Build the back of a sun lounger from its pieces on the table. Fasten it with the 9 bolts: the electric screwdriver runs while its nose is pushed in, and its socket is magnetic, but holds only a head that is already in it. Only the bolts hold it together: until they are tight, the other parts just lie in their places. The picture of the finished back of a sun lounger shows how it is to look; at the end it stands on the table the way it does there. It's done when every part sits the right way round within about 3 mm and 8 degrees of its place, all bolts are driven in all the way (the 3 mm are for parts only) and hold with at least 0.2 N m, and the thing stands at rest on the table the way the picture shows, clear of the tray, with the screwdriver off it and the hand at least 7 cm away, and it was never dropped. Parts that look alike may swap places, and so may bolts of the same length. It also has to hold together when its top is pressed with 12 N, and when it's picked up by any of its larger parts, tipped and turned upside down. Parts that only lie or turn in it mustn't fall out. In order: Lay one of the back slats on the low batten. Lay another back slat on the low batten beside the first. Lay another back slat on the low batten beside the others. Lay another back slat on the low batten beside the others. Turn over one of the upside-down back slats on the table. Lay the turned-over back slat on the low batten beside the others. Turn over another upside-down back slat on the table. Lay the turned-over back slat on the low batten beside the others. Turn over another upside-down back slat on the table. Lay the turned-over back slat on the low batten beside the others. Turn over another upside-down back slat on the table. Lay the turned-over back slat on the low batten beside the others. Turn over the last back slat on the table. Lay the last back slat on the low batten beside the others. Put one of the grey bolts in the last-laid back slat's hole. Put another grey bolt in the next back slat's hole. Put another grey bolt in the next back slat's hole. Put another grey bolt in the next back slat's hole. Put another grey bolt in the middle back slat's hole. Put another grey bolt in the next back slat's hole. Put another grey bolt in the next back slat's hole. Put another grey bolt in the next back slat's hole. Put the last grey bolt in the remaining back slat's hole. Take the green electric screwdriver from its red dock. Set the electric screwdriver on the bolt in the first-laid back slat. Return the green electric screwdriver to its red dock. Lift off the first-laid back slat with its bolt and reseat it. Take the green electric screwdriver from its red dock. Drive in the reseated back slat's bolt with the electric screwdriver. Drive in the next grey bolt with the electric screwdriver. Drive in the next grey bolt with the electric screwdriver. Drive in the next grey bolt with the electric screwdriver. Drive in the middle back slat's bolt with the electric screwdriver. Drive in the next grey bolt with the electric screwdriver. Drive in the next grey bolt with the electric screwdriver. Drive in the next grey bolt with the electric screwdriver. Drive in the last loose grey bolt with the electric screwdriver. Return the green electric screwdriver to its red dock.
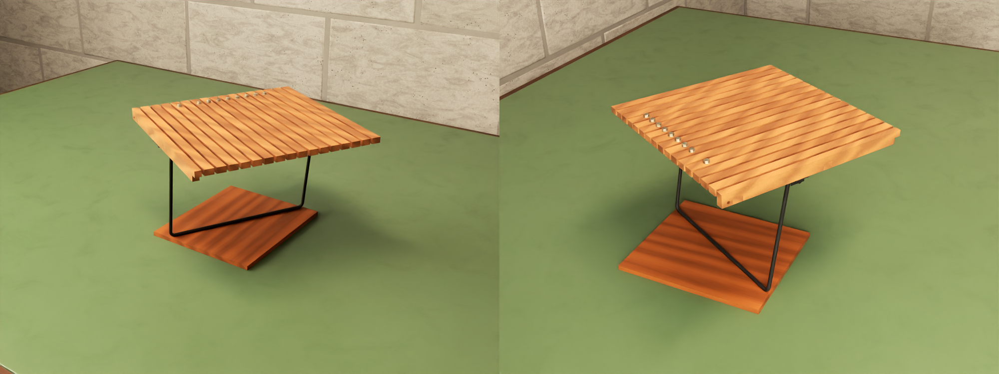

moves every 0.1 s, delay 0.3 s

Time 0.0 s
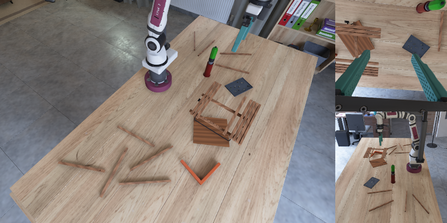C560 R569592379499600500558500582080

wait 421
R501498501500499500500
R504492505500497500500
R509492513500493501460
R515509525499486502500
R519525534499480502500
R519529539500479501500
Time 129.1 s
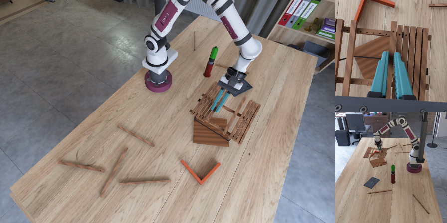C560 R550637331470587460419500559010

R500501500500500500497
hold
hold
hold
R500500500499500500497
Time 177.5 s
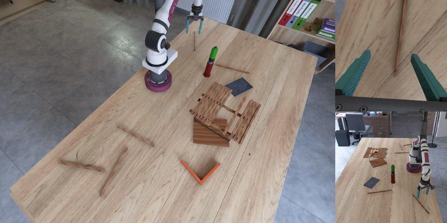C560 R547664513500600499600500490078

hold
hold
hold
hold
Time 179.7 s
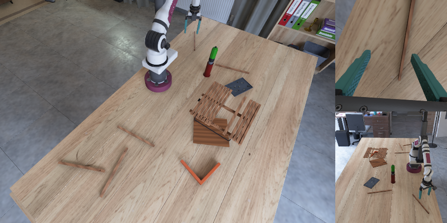C560 R545666515499600500600501491076

R509516501
R509516501
R506515500
R504515500
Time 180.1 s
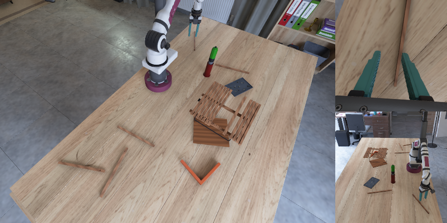C560 R549672515499600500600501491040

R501511500
R499506500
R497502500
R496501500
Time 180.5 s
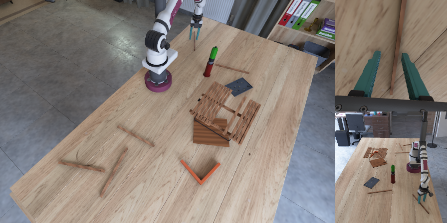C560 R551679515499600500600501491040

R496499500
R496498501
R496499501500501500500
R496499500
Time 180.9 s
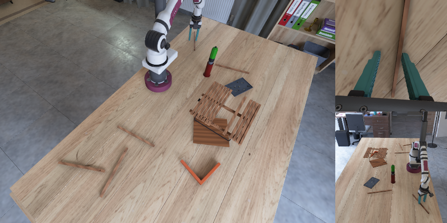C560 R550680515499600500600501491040

R495499500500500500500
R495499501
R496499501
R497498500
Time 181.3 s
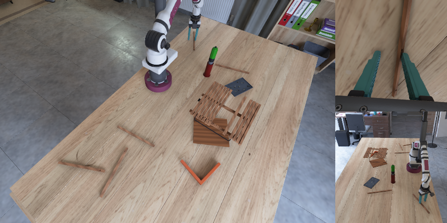C560 R548679515499600500600501491040

R498499500
hold
R499500500
hold
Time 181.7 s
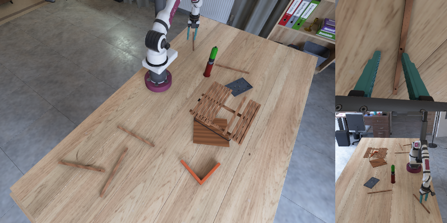C560 R547679515500600500600500491040

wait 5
R501496499
R501486497
R502477490500500500484
R506472478
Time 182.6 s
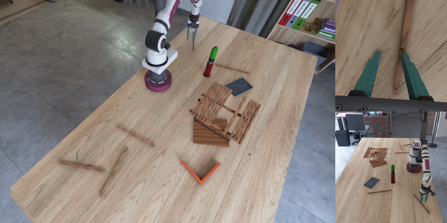C560 R546679516499600500600501491040

R509473469
R508480472
R506487481
R503494491
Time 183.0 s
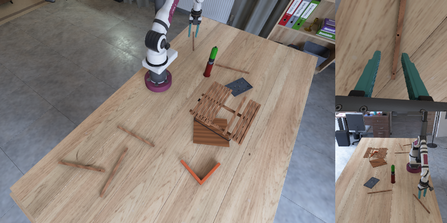C560 R548668509500600501600500491032

hold
R500500499
hold
hold
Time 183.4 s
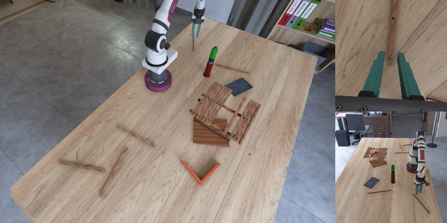C560 R550663502500600501600501491024

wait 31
R500495496
R499491491
R499504482
R498522473
R497525473
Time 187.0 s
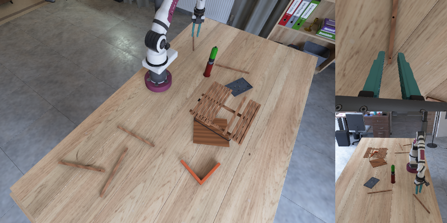C560 R550663501499600500600501491024

R498519479
R499511488
hold
hold
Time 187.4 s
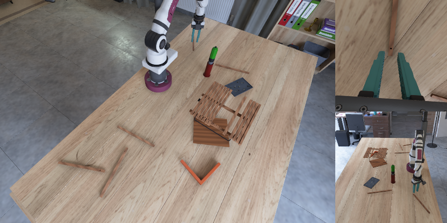C560 R549669491499600501600501491024

hold
hold
hold
hold
hold
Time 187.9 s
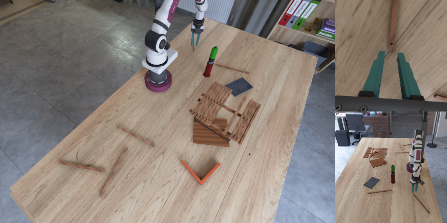C560 R549672488499600500600501491024

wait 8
R500503500
R500513500
R499520500
R499519500
R500514499
R501509499
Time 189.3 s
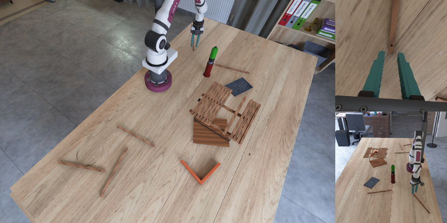C560 R549675488499600500600501491024

R500505500
R500502500
R500501500
R501501500
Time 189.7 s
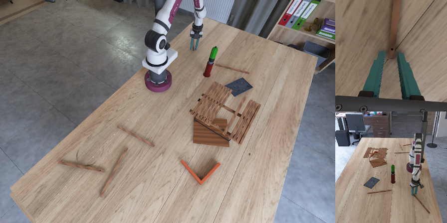C560 R549681488499600500600501491024

hold
hold
R500500500500500500484
hold
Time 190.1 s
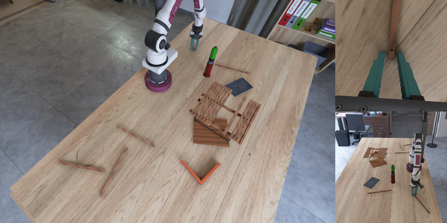C560 R549682488499600500600501491024

hold
hold
hold
hold
hold
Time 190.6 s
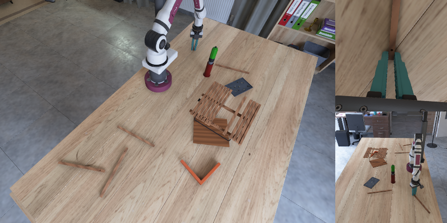C560 R549681488499600500600501491011

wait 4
R500492500500499500500
R500479500
R506467496497494497500
R515459491492487494500
R523457485487483492500
R531459480483482490500
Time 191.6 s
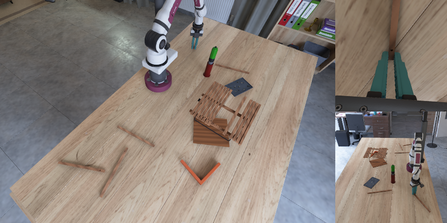C560 R549679488500600500600500492010

R536461478481483488500
R537461477479485487500
R537460475478487486500
R536459475477489486500
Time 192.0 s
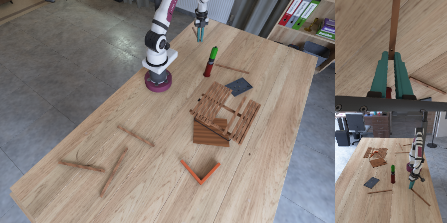C560 R557661483510599488599491512010

R535458475475491485500
R533456474472492484500
R528458472469493484500
R522462470466494484500
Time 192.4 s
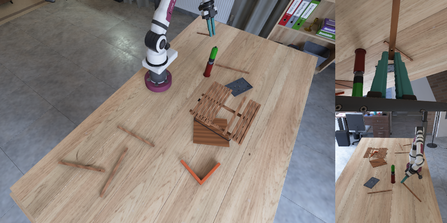C560 R575641471536585462590481540010

R514467472464495485500
R507474477464495487500
R506482490464494487500
R509490508466493484500
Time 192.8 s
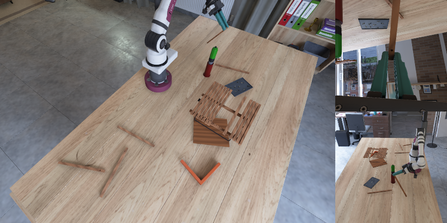C560 R586625461555557439581482556010

R512502524472492482500
R514515535480491482500
R510524536487491484500
R503527529491492487500
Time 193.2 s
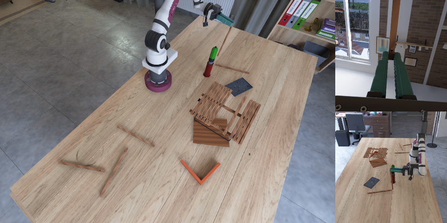C560 R590615455569502427573501569010

R498524520495494491500
R496517513
R494513509499498499500
R492511508500499501500
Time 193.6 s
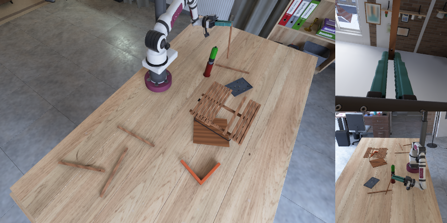C560 R594623469573471438565501576010

R489511509503499504500
R486512510506500509500
R483514512510500513500
R481514515513500516500
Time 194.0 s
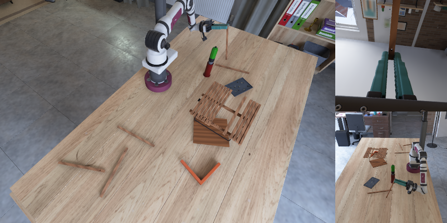C560 R591629474574467441563500578011

R480516517516500520500
R479519517519500524500
R480522517521500527500
R481522516523500529500
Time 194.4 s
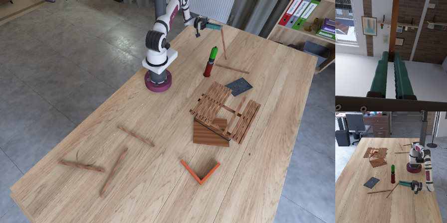C560 R585634479577485438562500578011

R482522515524500530500
R483522514524500531500
R484523513524500531500
R485524511524500531500
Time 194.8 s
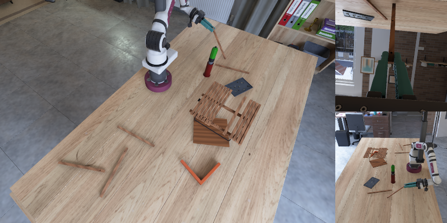C560 R575644487572537442562501578011

R487526510524500531500
R489527509524500531500
R490528508524500530500
R491529507524501529500
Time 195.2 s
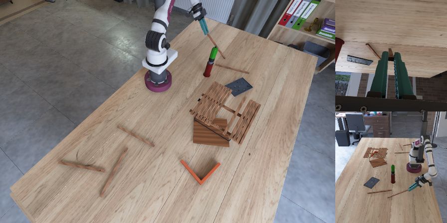C560 R568654492545581463562501578010

R493527505521501525500
R496523503516500520500
R497520501512499514500
R498518500508500510500
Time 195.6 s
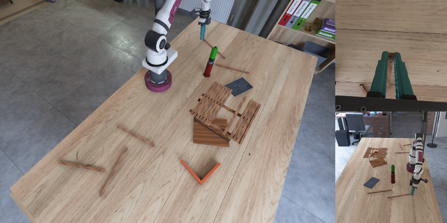C560 R563666496504600496562501578011

R499516500505500507500
R500515500504500505500
R500512500503500504500
R500508500502500502500
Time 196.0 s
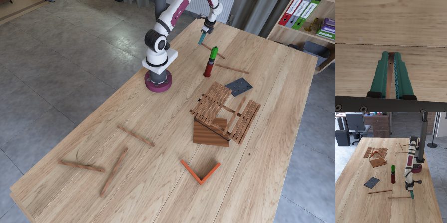C560 R561675498481597514562501579011

R500504500502500501500
R500501500501500501511
hold
hold
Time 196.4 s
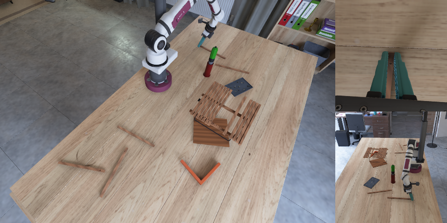C560 R561680498476595518562501579011

hold
hold
hold
hold
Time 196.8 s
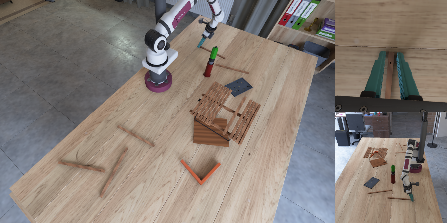C560 R561681498475595519562501579022

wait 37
R500496499
R500487498
R501479494498500499505
R501475487495500496500
R507475483492499492500
R519478484489499487497
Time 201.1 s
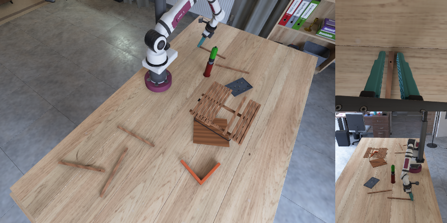C560 R561679498475595519562500579022

R525483487488500485500
R522487492491500488500
R515492497495500493500
hold
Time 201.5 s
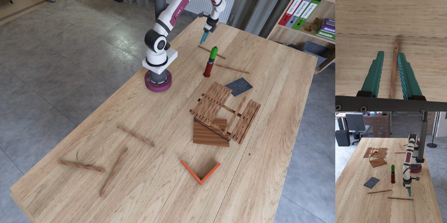C560 R565668491487599509562501579027

R501499500499500498500
hold
hold
hold
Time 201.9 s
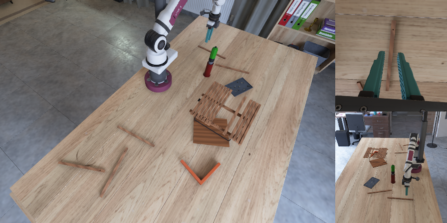C560 R572664489498600501562501579024

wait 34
R500506500
R501517500
R501525500
R500529500
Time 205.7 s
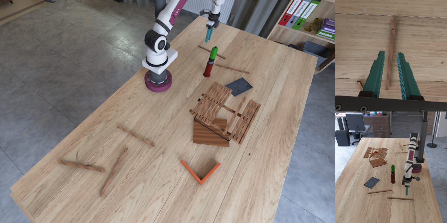C560 R572664489500600500562500579024

R500527500
R500520500
R500512500500500500500
R501507501
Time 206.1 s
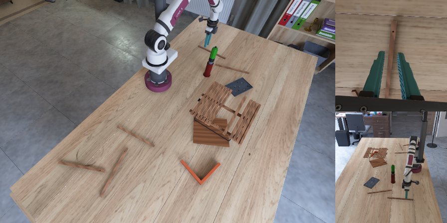C560 R572675489499600500562501579024

R501504501
R500502500
hold
hold
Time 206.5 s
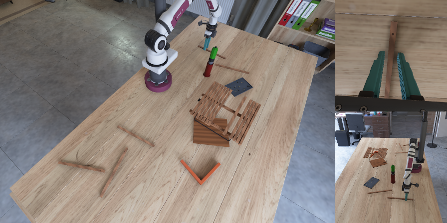C560 R572680489499600500562501579024

R500501500500500500483
hold
R500500500
hold
hold
